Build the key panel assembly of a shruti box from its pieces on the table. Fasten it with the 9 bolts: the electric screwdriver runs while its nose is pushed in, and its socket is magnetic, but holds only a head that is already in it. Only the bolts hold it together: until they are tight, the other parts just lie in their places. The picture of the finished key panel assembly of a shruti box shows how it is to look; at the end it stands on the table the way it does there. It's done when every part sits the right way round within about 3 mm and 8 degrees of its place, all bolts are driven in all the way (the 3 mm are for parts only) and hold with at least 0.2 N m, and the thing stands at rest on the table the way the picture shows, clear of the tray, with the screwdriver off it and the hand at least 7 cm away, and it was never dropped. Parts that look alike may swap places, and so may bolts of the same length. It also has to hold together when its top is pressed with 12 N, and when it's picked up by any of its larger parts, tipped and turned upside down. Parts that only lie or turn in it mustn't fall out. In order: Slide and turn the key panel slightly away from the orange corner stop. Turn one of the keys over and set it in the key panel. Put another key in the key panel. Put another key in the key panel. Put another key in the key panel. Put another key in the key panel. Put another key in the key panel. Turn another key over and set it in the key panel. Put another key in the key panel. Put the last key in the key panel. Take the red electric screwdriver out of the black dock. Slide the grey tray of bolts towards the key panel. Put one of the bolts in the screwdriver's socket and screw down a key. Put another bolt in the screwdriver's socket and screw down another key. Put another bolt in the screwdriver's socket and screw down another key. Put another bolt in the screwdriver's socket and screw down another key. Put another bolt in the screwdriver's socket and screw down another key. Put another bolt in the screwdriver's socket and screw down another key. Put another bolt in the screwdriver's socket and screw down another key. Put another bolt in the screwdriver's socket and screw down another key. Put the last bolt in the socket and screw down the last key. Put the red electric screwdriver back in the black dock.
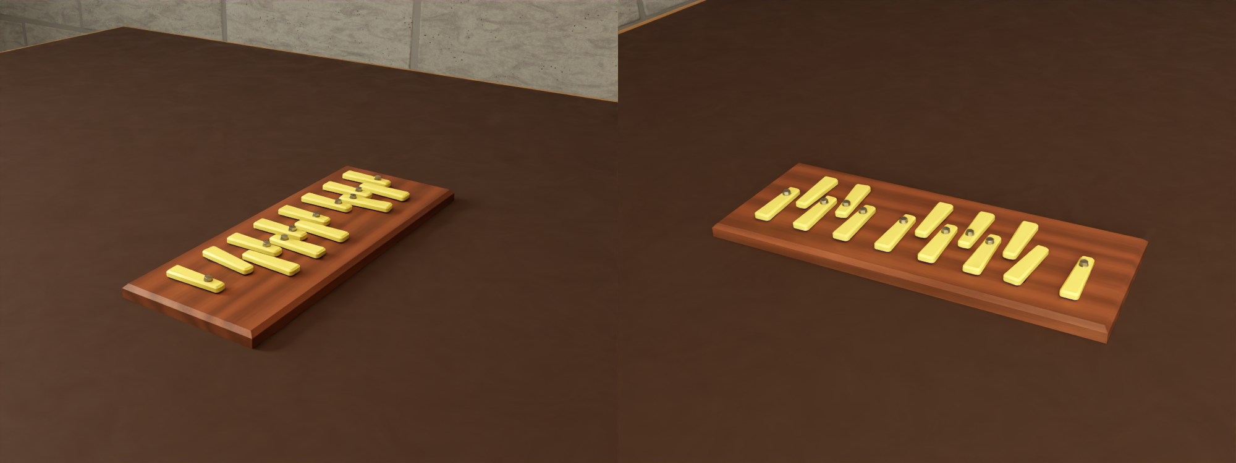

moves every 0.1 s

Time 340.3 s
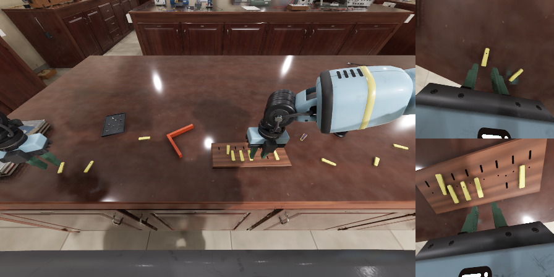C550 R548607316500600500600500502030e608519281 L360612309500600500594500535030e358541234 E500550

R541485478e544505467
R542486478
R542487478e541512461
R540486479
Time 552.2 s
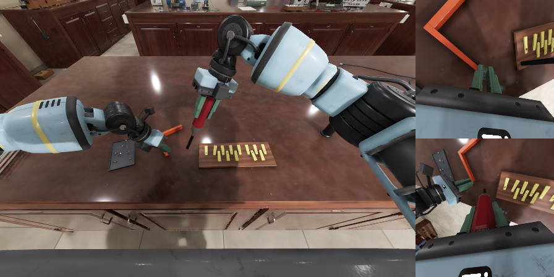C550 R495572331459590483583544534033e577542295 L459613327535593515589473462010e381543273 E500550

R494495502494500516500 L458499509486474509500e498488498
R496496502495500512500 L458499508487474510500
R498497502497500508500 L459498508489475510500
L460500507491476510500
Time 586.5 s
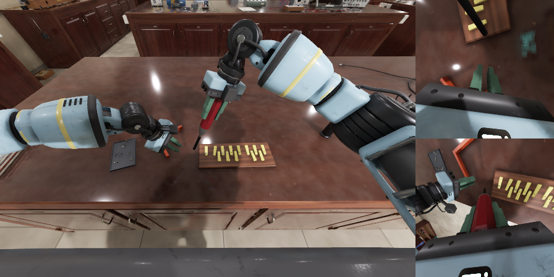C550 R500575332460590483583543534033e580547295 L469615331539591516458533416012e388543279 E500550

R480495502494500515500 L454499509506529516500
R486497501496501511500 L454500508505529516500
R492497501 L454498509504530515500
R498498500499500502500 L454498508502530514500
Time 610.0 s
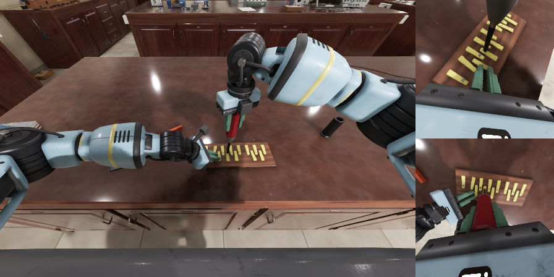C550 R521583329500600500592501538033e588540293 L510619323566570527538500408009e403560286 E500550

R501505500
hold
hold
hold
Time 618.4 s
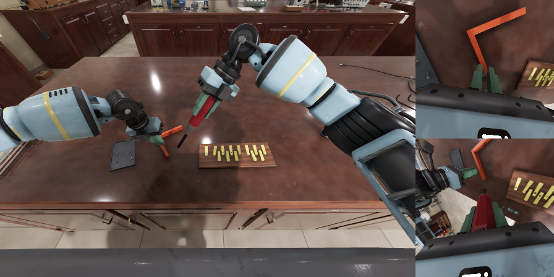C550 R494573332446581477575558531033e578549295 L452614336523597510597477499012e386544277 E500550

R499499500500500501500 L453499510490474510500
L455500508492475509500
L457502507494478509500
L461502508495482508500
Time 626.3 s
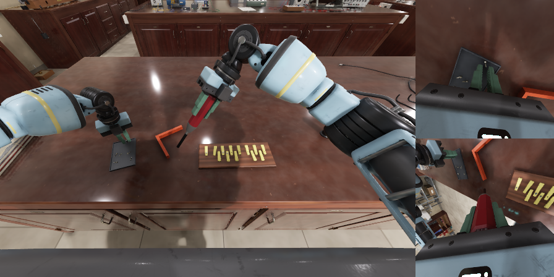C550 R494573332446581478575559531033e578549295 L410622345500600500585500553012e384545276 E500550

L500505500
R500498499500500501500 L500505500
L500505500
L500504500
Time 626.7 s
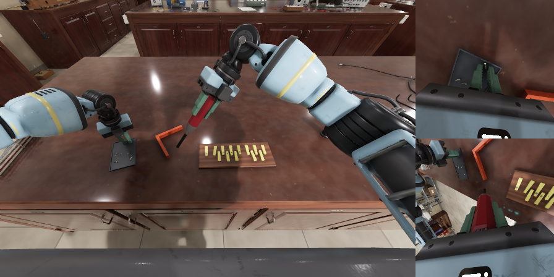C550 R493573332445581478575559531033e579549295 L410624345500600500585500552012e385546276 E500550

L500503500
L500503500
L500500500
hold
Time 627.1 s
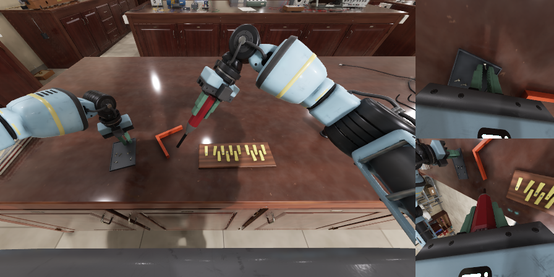C550 R494573332445581478575559531033e579549295 L410625345500600500585500552012e385546276 E500550

hold
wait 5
L500500499500500500488
hold
L500500500
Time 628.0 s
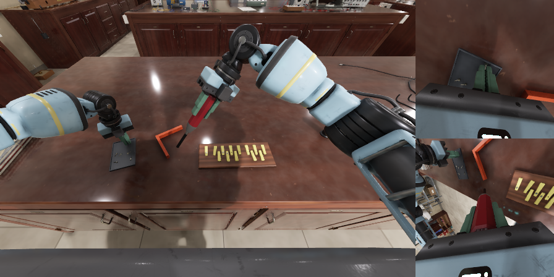C550 R494573332445581478575559531033e579549295 L410625345500600500585500552002e385546276 E500550

hold
hold
hold
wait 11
L500498500
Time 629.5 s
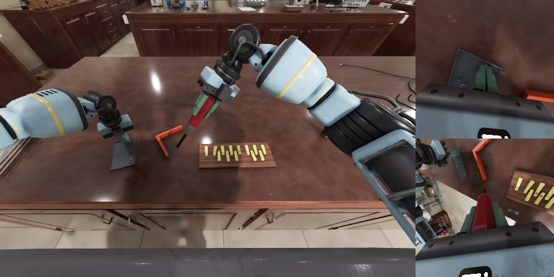C550 R494573332445581478575559531033e579549295 L410625345500600500585500552002e385546276 E500550

L500491500
L502484499501502499500
L509481496502508497500
L518483492503515494500
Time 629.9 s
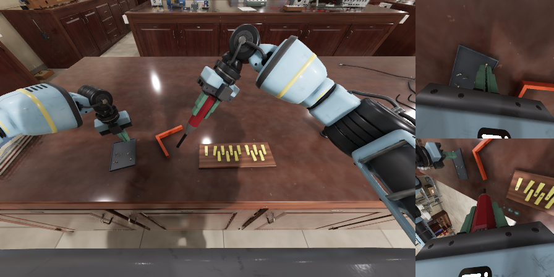C550 R494573332445581478574559531033e579549295 L412619344502600502588498548002e383544275 E500550

L526488489505522491500
L531493487507527489500
L533496486508528489500
L533498486510528490500
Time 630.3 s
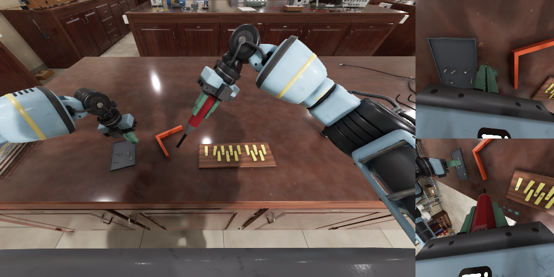C550 R494573332445581478574559531033e579549295 L426615338520598509598480506002e378544270 E500550

L533499486512528490500
L533498486513528491500
L533498485514527492500e493504491
L533498486515526492500
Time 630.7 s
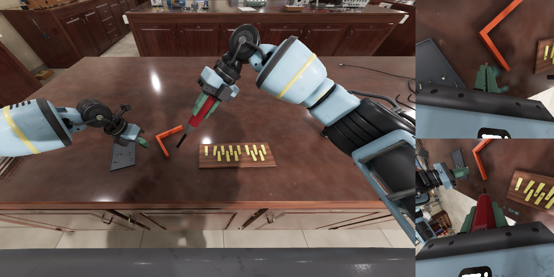C550 R494573332445581478574559531033e579550295 L441615332537592516588472461002e374547265 E500550

L531499487515525492500
L529498487515523493500
L527498488516521494500
L525497489515519495500
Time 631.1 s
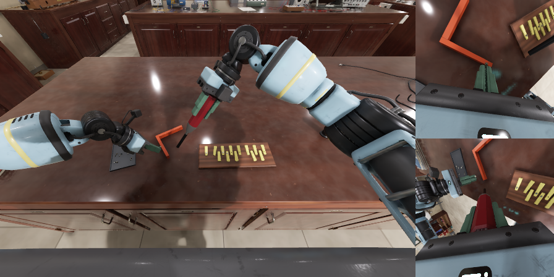C550 R494573332445581478575559531033e579550295 L453614327551583522566478429002e372550262 E500550

L523497490514517496500
L522497490514515496500
L519497492513513496500
L517497493511511497500e500501500
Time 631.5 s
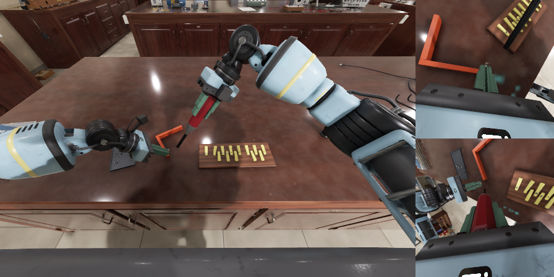C550 R494573332445581478575559531033e579550295 L462613324561575525548491413002e372553261 E500550

L516495494510510498500
L515494496509508498500
L513493498506505498500
L510493500503503499500
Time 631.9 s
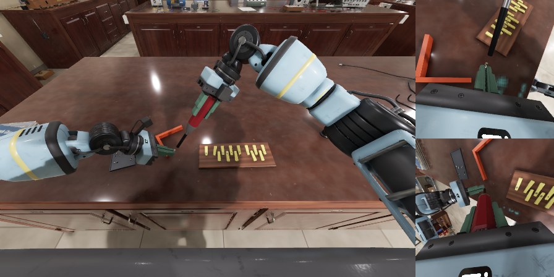C550 R494573332445581478575559531033e579550295 L468610322565571527539499408002e372553262 E500550

L506493501
L504494501
L502496500
hold
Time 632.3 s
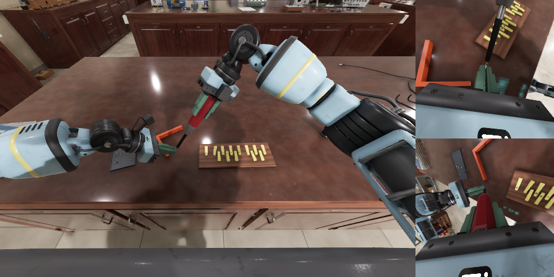C550 R494573332445581478575559531033e579550295 L469608322565571527538500408002e373553263 E500550

hold
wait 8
L501498501
L503496502
L505495502
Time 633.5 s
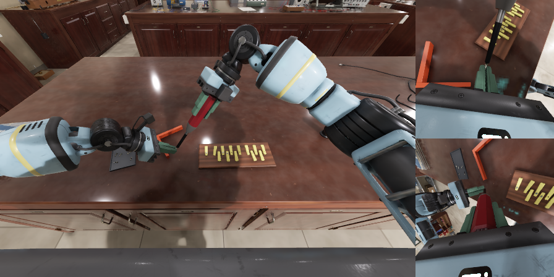C550 R494573332445581478575559531033e579550295 L470607323565571527538500408002e373552263 E500550

L505495501
L505494502
L504494502
R498502499 L503495501
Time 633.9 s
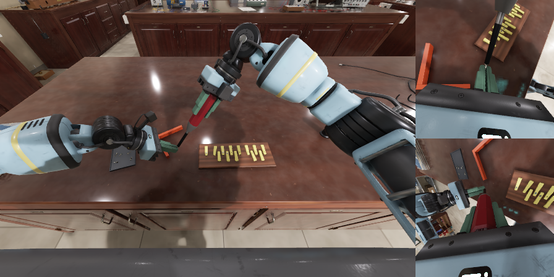C550 R494572332446581478575559531033e579549295 L471606323565572527538500408002e374552265 E500550

R498502499 L503495501
hold
L504495501
L504495501
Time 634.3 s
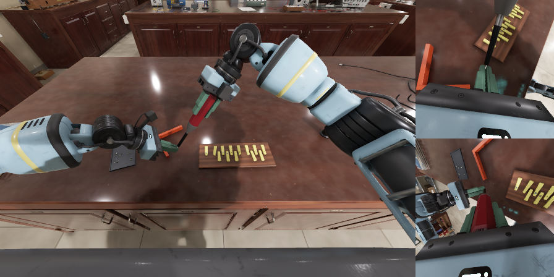C550 R494572332446581478575559531033e579549295 L471606323565572527538500408002e374552265 E500550

R498501498
hold
L503495501
L504494502
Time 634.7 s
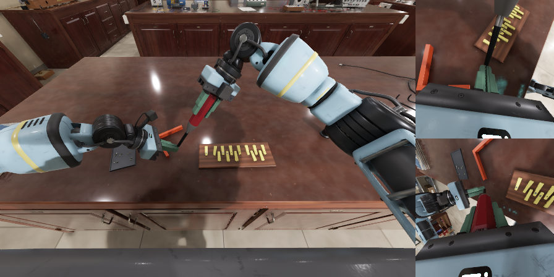C550 R494572332446581478575559531033e579549295 L472606324564572526538500408001e375552265 E500550

hold
hold
hold
hold
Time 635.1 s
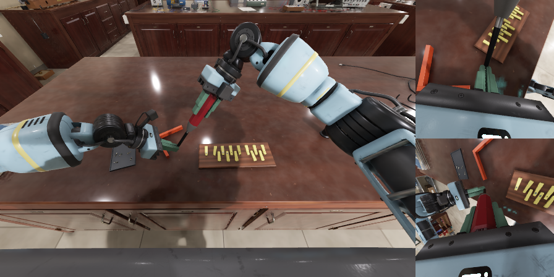C550 R494572332446581478575559531033e579549295 L472605324564572526538500408002e375552265 E500550

hold
hold
hold
hold
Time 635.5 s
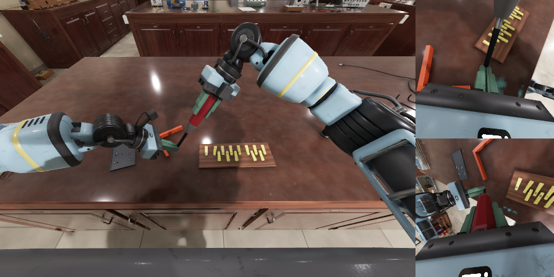C550 R494572332445581478574559531033e579549295 L472605324565572526538500408001e375552265 E500550

hold
L503495501
hold
L504495501
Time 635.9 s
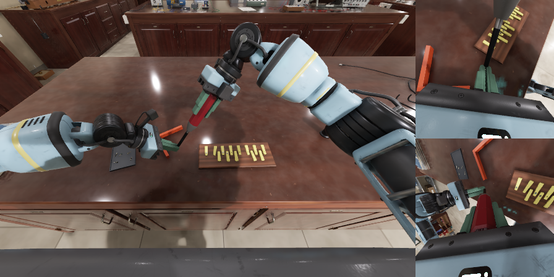C550 R494572332446581478575559531033e579549295 L472605324565572526538500408002e375551266 E500550

L504495502
hold
L503494501
L503494501
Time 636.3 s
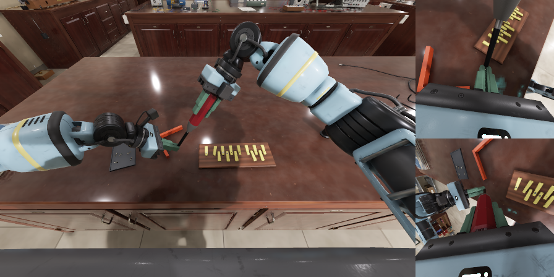C550 R494572332446581478575559531033e579549295 L473605324564572526538499408002e375551266 E500550

hold
hold
hold
hold
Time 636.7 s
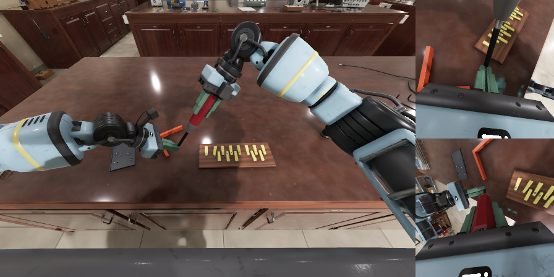C550 R494572332446581478575559531033e579549295 L473605324564572526538499408002e375551266 E500550

hold
Le501523495
hold
hold
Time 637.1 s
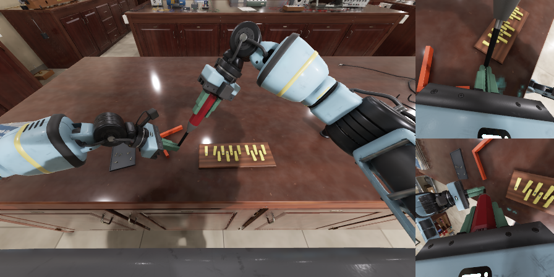C550 R494572332446581478575558531033e579549295 L473604324564572526538499408002e375557264 E500550

hold
L504496501501500499514
L504496501501500498508
hold
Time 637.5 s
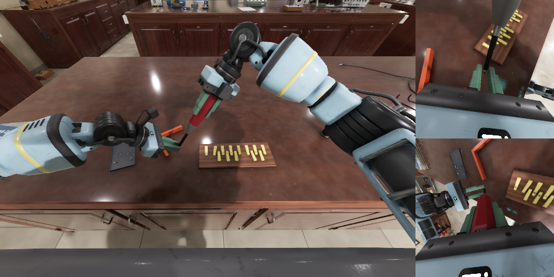C550 R494572332446581478575558531033e579549295 L474603324565571527538500408010e375557265 E500550

hold
hold
R500499500 L500500500
R503497500500500500500 L499503499
R507493501500500499500 L498508498
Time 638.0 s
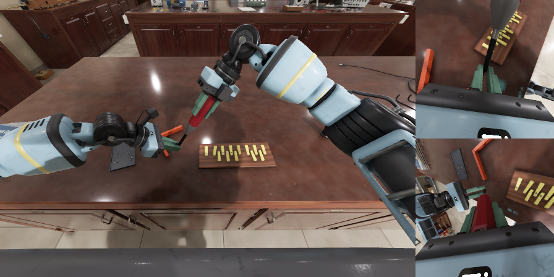C550 R494573332446581478575559531033e579549295 L474604324566570527538500408010e375557264 E500550

R517492501502500494500 L504512498
R529493500505500487500 L516512499500500501500
R538497499507499481500 L530509500
R540501498508500479500 L538506501
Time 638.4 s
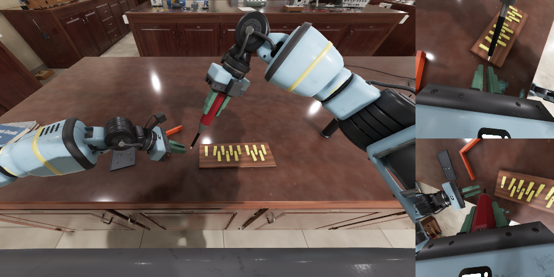C550 R502571332457589483582546534033e584543294 L478607324566570527538500407009e380560268 E500550

R538503497508500480500 L541505501
R535503497508500481500 L541504502e530507523
R531503497507500483500 L539503502
R526504497506500486500 L536503502
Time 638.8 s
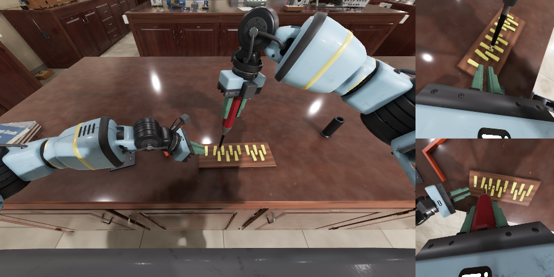C550 R520572331488599495592513538033e589537293 L498610325565571527538500407009e392564278 E500550

R520506498504500489500 L532505502
R512509499502500493500 L529505502
R505509499501500497500 L525505502
R502508499 L521507502
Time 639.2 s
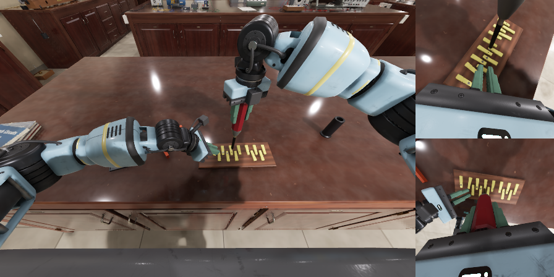C550 R526576330500600500592501539033e591537292 L511612326565571527538500407009e403568283 E500550

R501505500 L515509501e515503505
L508511500
L503510500
L501509499
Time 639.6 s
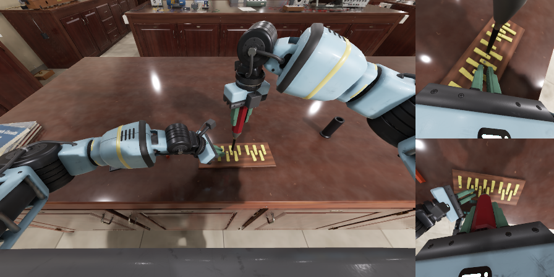C550 R526578330499600500592501539033e591538292 L515616326565571527538500408009e407570284 E500550

L500506500
hold
hold
hold
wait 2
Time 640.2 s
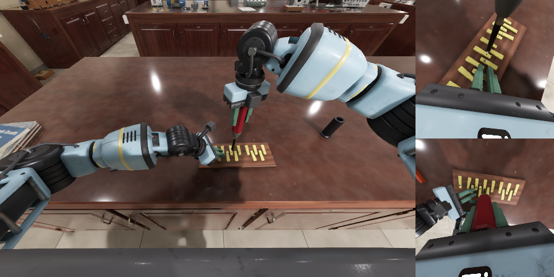C550 R526578330499600500592501538033e591538292 L515618326565571527538500408009e408571284 E500550

hold
hold
hold
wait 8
R499499500
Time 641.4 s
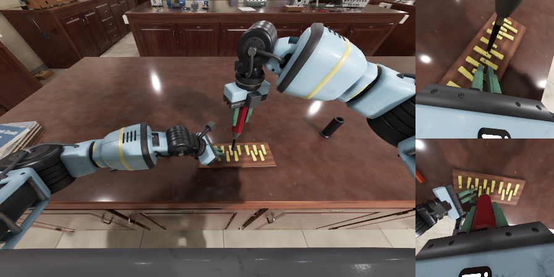C550 R526578330499600500592501539033e591538292 L515618326565571527538500408009e408571284 E500550

R499500500
R499501499
R500501499
R500501500
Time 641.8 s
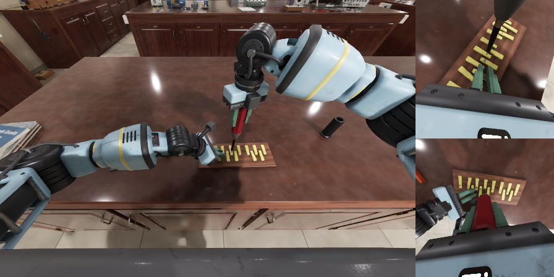C550 R526579330499600500592501539033e591539292 L515618326565571527538500408009e408571284 E500550

hold
R500500500
hold
R500500499
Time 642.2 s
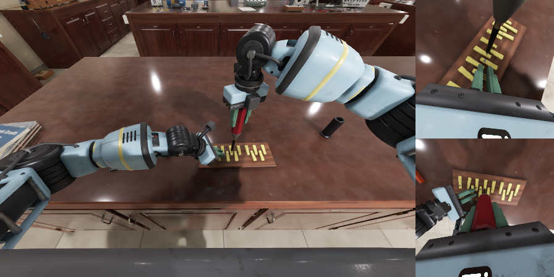C550 R526580330499600500592501539033e591539292 L515618326565571527538500408009e408571284 E500550

R500500499
R500501500
R500501500
R500501500
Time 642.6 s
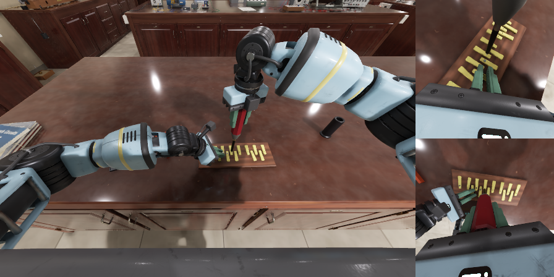C550 R526580330499600500592501538033e591539292 L515618326565571527538500408009e408571284 E500550

R500501500
hold
R499500500
R499500500
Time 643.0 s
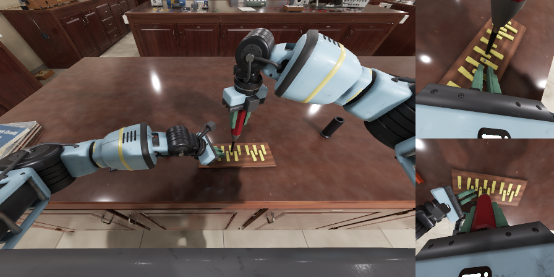C550 R525581330499600500592501539033e591540292 L515618326565571527538500408009e408571284 E500550

R500501500
hold
R500501500
R500499500
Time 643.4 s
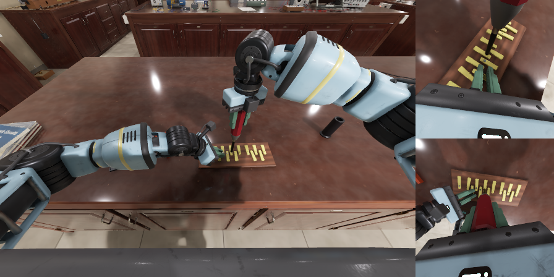C550 R525582330500600499592501538033e591540292 L515618326565571527538500408009e408571284 E500550

hold
R500498500
hold
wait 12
R500501500
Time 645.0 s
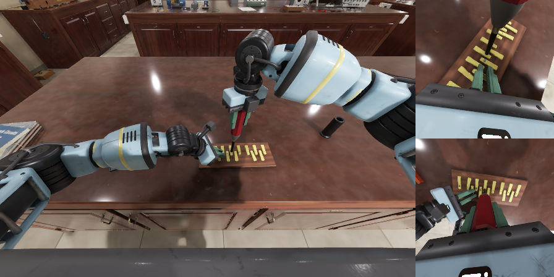C550 R526582330499600500592501538033e591540292 L515618326565571527538500408009e408571284 E500550

R500504500
R500506500
R500506500
hold
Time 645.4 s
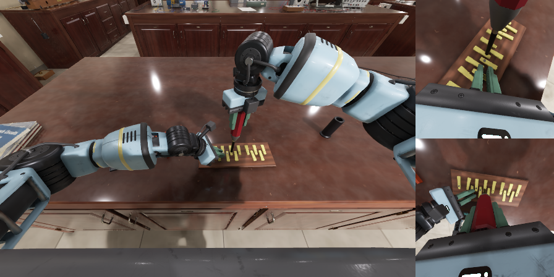C550 R526583330500600500592501539033e591540292 L515618326565571527538500408009e408571284 E500550

hold
R500505500
hold
hold
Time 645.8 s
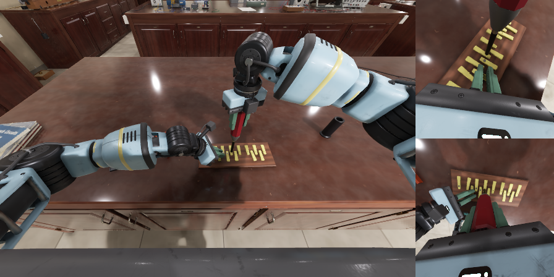C550 R526583330500600500592500539033e591541292 L515618326565571527538500408009e408571284 E500550

hold
hold
R500505500
hold
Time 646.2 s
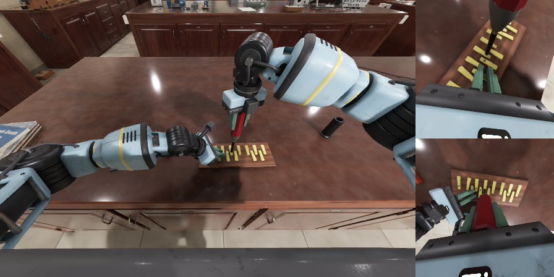C550 R526583330500600500592500539033e591541292 L515618326565571527538500408009e408571284 E500550

hold
hold
hold
R500505501
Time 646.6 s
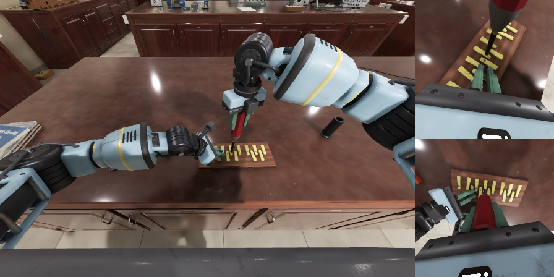C550 R526583330500600500592500539033e591541292 L515618326565571527538500408009e408571284 E500550

hold
R500505500
hold
hold
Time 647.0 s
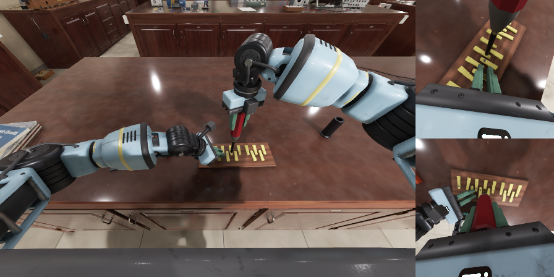C550 R525583330500600500592500539033e591541292 L515618326565571527538500408009e408571284 E500550

hold
R500505500
hold
hold
